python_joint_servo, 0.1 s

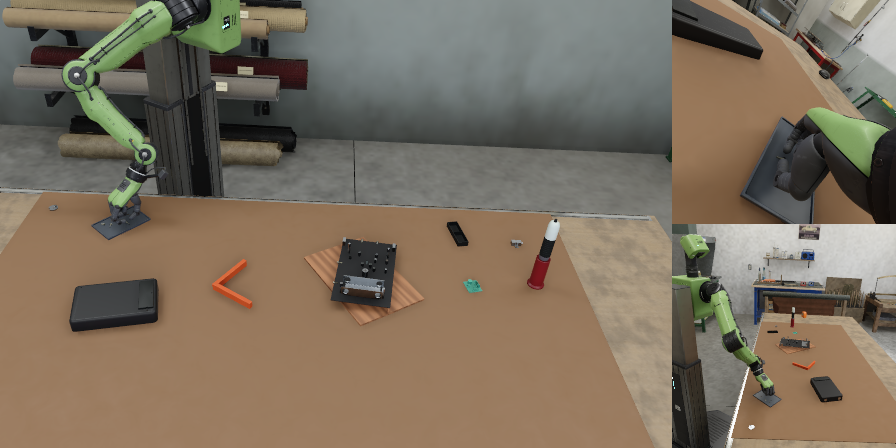R joints -52 47 103 -71 134, 91 -503 768, -1 -3 -100, -19 -98 3, 3, tips 18 33 106, 18 60 108, 6 43 74, -10 40 66. Torso joints 791. Base. Camera 1384 -1539 1953, -38 70 -60, 86 50 4
arm.servo_j([-0.906, 0.817, 1.798, -1.231, 2.339])
arm.gripper.move(0.003)
arm.move_thumb(0.018, 0.033, 0.106)
arm.move_index(0.018, 0.060, 0.108)
arm.move_middle(0.006, 0.043, 0.074)
arm.move_ring(-0.010, 0.040, 0.066)
torso.move(0.791)
base.move(0.000, 0.000, 0.000)

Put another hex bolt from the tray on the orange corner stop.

arm.servo_j([-0.881, 0.794, 1.771, -1.229, 2.325])
arm.move_thumb(0.017, 0.033, 0.106)
